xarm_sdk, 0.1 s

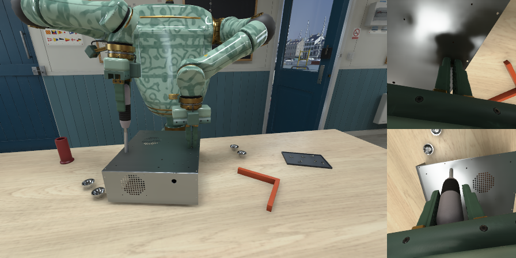R 464 -155 253, 0 -9 -100, -99 12 -1, 36. L 460 33 118, 0 0 -100, -1 100 0, 6. Base. Camera 981 -32 364, -93 13 -35, 14 99 -1
right.set_servo_cartesian([464.0, -155.0, 252.8, -179.6, -5.2, -96.9])
right.set_gripper_position(275)
left.set_servo_cartesian([459.9, 32.8, 117.5, -179.8, 0.1, -179.4])
left.set_gripper_position(47)
base.move(0.0, 0.0, 0.0)

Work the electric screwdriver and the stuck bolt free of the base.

right.set_servo_cartesian([463.6, -154.6, 252.3, -180.0, -4.9, -90.8])
left.set_servo_cartesian([459.7, 35.2, 109.1, -180.1, 0.1, -179.4])
left.set_gripper_position(25)
base.move(0.0, -0.2, 0.0)
